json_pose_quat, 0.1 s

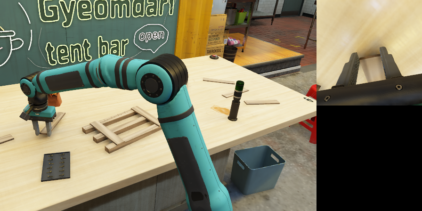R 791 317 27, 5 -3 -100, 64 76 1, 38. Base. Camera -273 584 725, 68 -56 -47, -60 -80 7
{"arm": {"position": [0.791, 0.317, 0.027], "rotation": [0.028, 0.343, 0.939, -0.007], "gripper": 0.038}, "base": [0.000, 0.000, 0.000]}

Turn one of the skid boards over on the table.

{"arm": {"position": [0.789, 0.317, 0.016], "rotation": [0.006, 0.343, 0.939, 0.001], "gripper": 0.035}}
